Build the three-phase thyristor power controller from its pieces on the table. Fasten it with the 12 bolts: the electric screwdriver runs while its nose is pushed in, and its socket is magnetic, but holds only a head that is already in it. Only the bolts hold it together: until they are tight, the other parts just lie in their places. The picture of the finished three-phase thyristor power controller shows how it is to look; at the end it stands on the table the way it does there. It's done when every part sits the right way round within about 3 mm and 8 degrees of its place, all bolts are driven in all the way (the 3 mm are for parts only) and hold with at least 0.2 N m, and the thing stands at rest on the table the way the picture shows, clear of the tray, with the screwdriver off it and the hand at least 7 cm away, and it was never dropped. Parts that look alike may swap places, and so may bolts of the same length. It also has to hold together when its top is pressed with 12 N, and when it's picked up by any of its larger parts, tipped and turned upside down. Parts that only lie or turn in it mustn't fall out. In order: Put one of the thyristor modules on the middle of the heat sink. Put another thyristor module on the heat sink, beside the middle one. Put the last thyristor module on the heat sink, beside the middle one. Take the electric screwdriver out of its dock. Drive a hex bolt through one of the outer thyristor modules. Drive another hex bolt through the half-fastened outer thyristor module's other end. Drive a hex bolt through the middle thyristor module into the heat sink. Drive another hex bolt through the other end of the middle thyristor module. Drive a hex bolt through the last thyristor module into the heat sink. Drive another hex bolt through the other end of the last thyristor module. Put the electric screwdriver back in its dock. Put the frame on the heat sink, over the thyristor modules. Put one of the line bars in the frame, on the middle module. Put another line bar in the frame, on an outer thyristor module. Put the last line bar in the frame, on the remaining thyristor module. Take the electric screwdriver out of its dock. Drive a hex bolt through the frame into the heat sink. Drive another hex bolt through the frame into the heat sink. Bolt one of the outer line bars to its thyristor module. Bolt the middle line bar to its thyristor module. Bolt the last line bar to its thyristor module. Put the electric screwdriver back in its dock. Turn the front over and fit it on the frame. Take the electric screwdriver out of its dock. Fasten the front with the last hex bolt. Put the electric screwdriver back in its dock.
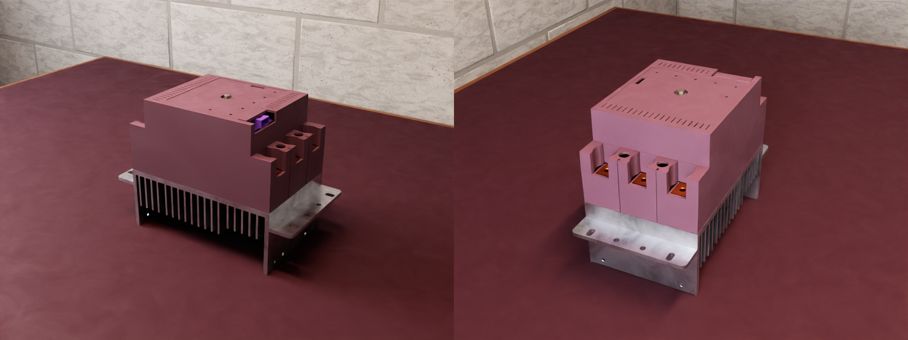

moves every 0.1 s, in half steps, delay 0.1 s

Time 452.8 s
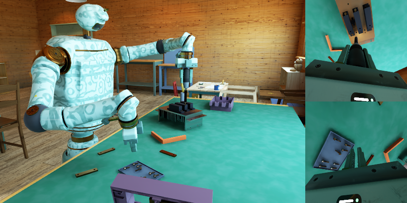C513 R478594449507593536487465593009e403554429 L545546553500600500599500515037e515496618

R475520463475434502500 L512512523502500499500
R478518464480440504500 L504508509
R483514470485454504500 L499504503
R488508483491470504500e505506507
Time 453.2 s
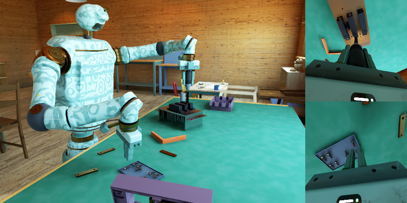C513 R473599441492598519444480580009e405553429 L548549558500600500599500515037e515499622

R492502492494484502500
hold
R498500501500500500500
R500498500
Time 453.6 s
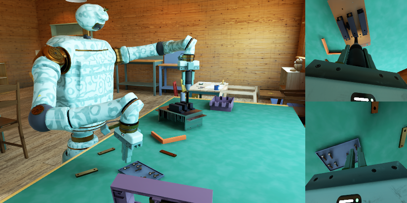C513 R472600439489598514436482574009e406554430 L548549558500600500599500515037e515499622

hold
hold
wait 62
R498500501
R499504503 L498500501
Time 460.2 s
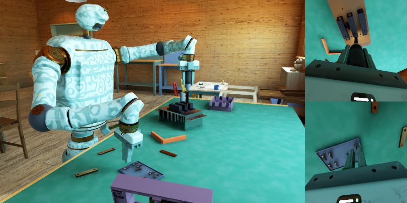C513 R472600439489598514436482575009e406554430 L548549558500600500599500515037e515499622

R502510506 L498504501
R503518507 L499508498
R501522508 L499510498
R501524508 L498512501
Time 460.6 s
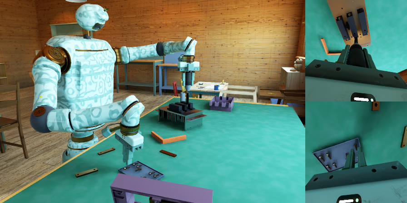C513 R473603440489598515436482575009e406555431 L548551558500600500599500515037e515500622

R501522508498500501500 L498510501
R500518504 L498506501
R499512503 L498502501
R498506501 L498500501
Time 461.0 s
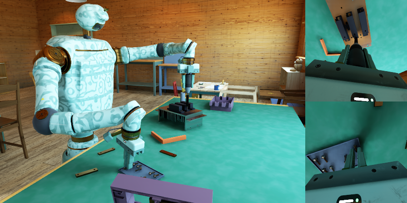C513 R473608441489598514436482575009e407558433 L548554558500600500599500515037e515501622

R498502501 L498500501
hold
R498500501
R498500501500500500491
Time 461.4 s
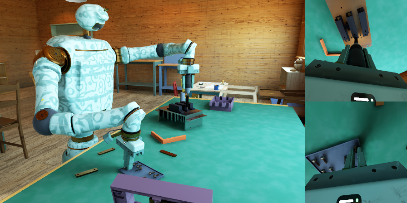C513 R473609442489598514436482575009e407559434 L548554558500600500599500515037e515502622

hold
hold
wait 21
L498500501
L498506501
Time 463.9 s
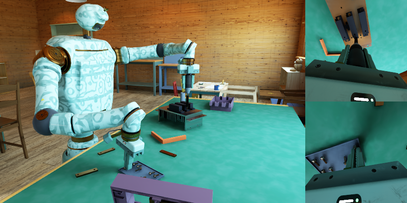C513 R473609442489598514436482575004e407559434 L548554558500600500599500515037e515502622

L500510500
L500512500
L498510501
L498510501
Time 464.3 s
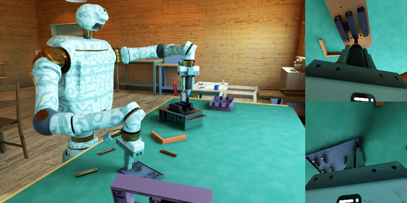C513 R473609442489598514436482575004e407559434 L548557558500600500599500515037e515503622

L498512501
hold
hold
L498510501
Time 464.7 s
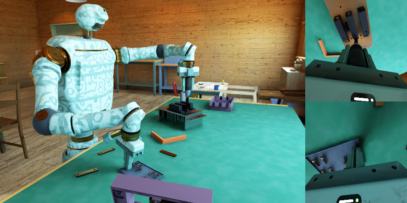C513 R473609442489598514436482575004e407559434 L547557558500600500599500515037e515504622

hold
hold
L501510502
hold
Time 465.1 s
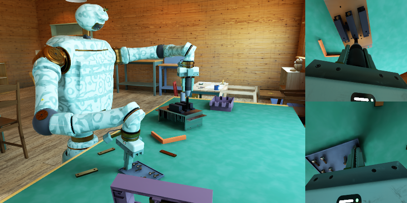C513 R473609442489598514436482575004e407559434 L547558558500600500599500515037e515504622

L498510501
L498510501
hold
hold
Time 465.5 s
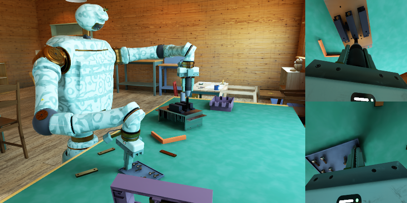C513 R473609442489598514436482575004e407559434 L547558558500600500599500515037e515504622

L498510501
hold
L498512501
hold
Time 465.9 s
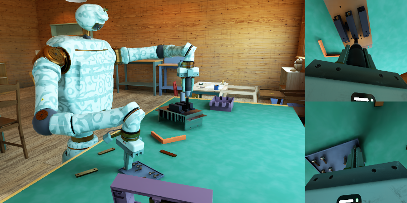C513 R473609442489598514436482575004e407559434 L547558558500600500599499515037e515504622

hold
hold
hold
hold
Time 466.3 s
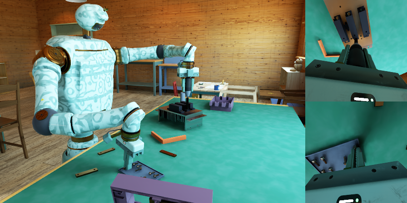C513 R473609442489598514436482575004e407559434 L547558558500600500599499515037e515504622

hold
L501510502
hold
L498512501
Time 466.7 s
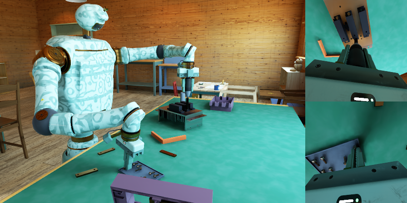C513 R473609442489598514436482575004e407559434 L548559558500600500599500515037e515504622

hold
hold
hold
hold
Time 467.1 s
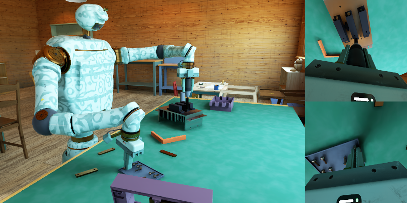C513 R473609442489598514436482575004e407559434 L547559558500600500599500515037e515505622

hold
hold
L498510501
hold
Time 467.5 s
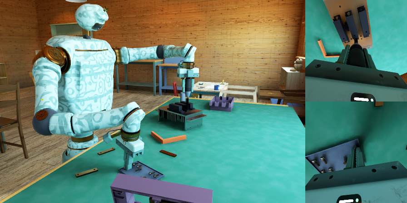C513 R473609442489598514436482575004e407559434 L547559558500600500599500515037e515505622

L498510501
hold
L500512500
hold
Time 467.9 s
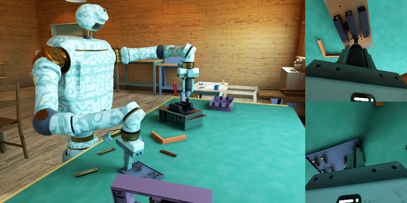C513 R473609442489598514436482575004e407559434 L547559558500600500599500516037e515505623

L498510501
hold
hold
L498512501
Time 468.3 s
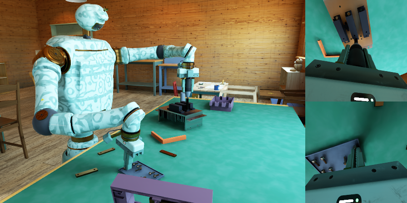C513 R473609442489598514436482575004e407559434 L547559558500600500599500515037e515505622

hold
hold
hold
hold
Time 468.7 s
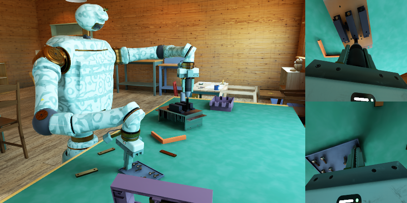C513 R473609442489598514436482575004e407559434 L547559558500600500599499515037e515505622

Le503532501
hold
hold
hold
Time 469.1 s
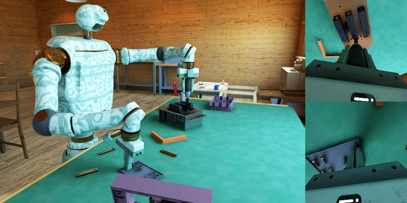C513 R473609442489598514436482575004e407559433 L547559558500600501599500515037e516508622

hold
hold
hold
hold
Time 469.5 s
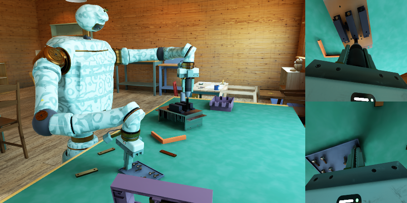C513 R473609442489598514436482575004e407559433 L547559558500600500599500515037e516508622

hold
hold
hold
hold
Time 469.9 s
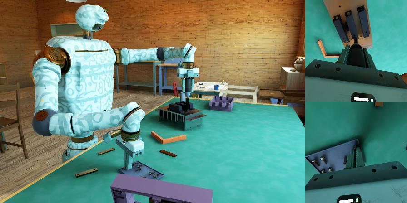C513 R473609442489598514436482575004e407559433 L547559558500600500599499515037e516508622

hold
hold
hold
hold
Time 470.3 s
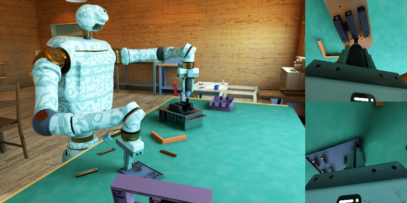C513 R473609442489598514436482575004e407559433 L547559558500600500599499515037e516508622

hold
hold
hold
R502498499 L500510500
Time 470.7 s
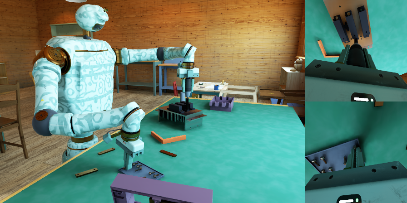C513 R473609442489598514436482575004e407559433 L547559558500600500599499515037e516508622

R503490501502502499500 L500504500
R505480502502506499500 L498496501
R508468508504516498500 L499478503
R512464517509532496500 L498464501
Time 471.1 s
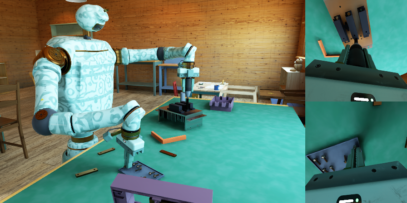C513 R473606442490598515438482576004e407558432 L548558558500600501599500515037e516507622

R515464526515548496500 L496448495500502500500
R519468533522560495500 L487448486500504500500
R520472537525566498500 L475456467500508500500
R519474540529568503500e485506504 L462466453500512500500
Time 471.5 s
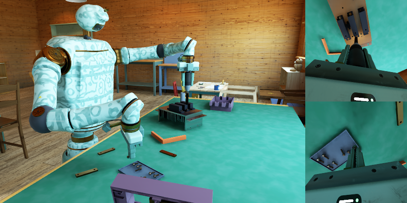C513 R477599447500596527466474591004e406555430 L546549556500600500599500514037e515502621

R520476541533568506500 L451476441500516500500
R520476541534568507500 L442484431500518500500
R520474537537564510500 L440486426500520500500
R520472537540562513500 L441484423498520501500
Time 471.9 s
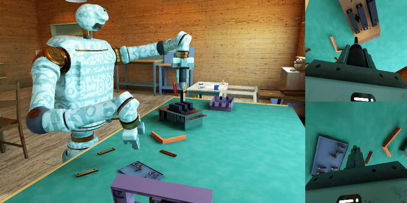C513 R482593456515588545516453587004e402557431 L536544544500600500600500502037e516498613

R521470539542560517500 L442488425498520501500
R524468540544558520500 L443490429498520501500
R523470538546554522500 L443488429498520501500
R520470537549552523500 L442486427500520500500
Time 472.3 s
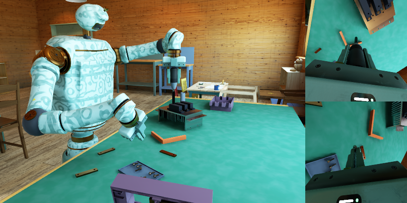C513 R487587464530574561557435550004e399558431 L523542527500600500599500487037e517495599

R518470538550548526500 L442484427500518500500
R519472540553544527500 L442484427498518501500
R519472540556540528500 L443486429497520499500
R520470537556538530500 L443486429497520499500e477502427
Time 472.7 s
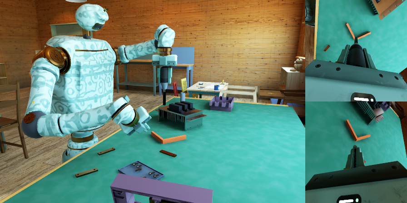C513 R492580472542554572579439499004e397561433 L510539511499600500596501472037e514492583

R519470535557534532500 L450488434498516501500
R519468535557530532500 L457490445498514501500
R520472537555524531500 L471492462499510498500
R521476539549518527500 L482492479499506498500
